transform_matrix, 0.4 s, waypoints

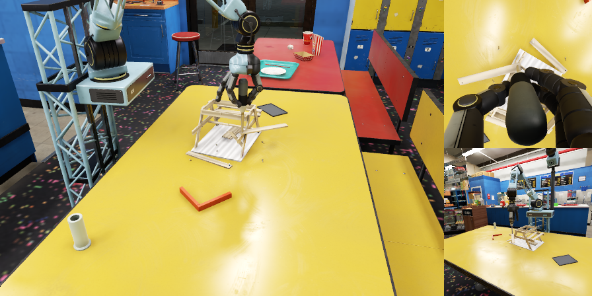R 634 -97 246, -1 -6 -100, -98 -21 2, 24, tips 0 -21 175, 30 20 177, 0 26 178, -30 95 176. Base. Camera 729 -1325 729, -13 86 -49, 99 14 -1
matrix: 0.212 -0.977 -0.013 0.634 -0.976 -0.210 -0.056 -0.097 0.052 0.025 -0.998 0.246; gripper: 0.024; thumb: 0.000 -0.021 0.175; index: 0.030 0.020 0.177; middle: 0.000 0.026 0.178; ring: -0.030 0.095 0.176
base: 0.000 0.000 0.000

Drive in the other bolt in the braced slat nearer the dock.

matrix: 0.212 -0.977 -0.013 0.634 -0.976 -0.210 -0.059 -0.097 0.055 0.025 -0.998 0.248; gripper: 0.009; thumb: 0.000 0.003 0.165; index: 0.030 0.001 0.169; middle: 0.000 0.005 0.170
